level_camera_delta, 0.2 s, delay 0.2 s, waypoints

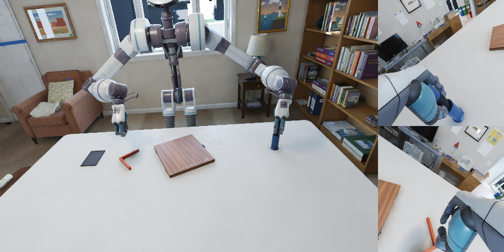R -416 585 1004, 0 100 0, -3 0 -100, 0, tips 24 43 133, 27 73 135, 9 54 93. L 445 631 1010, -3 100 -1, 29 2 96, 21, tips 21 -37 153, 34 -79 154, 8 -77 154. Base. Camera 760, -4 49 87, 100 9 0

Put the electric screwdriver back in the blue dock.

R500500501500501499500t500502500i500500500m500499500 L500508502500500500485t502469489i497519493m500514495 B500500500
